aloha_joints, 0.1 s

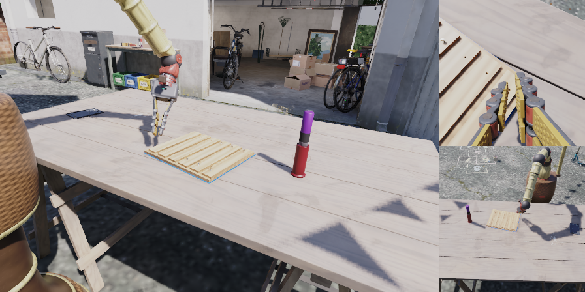R joints 22 46 29 68 -22 68 -37, 507 -291 81, -56 -16 -82, -44 89 13, 10. Torso joints 265. Base. Camera -214 -897 437, 82 40 -41, 45 -89 4
[0.375, 0.797, 0.498, 1.189, -0.386, 1.194, -0.637, 0.08, 0.265, 0.000, 0.000, 0.000]

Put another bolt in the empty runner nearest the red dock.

[0.294, 0.738, 0.525, 1.247, -0.363, 1.129, -0.650, 0.08, 0.265, 0.000, 0.000, 0.000]
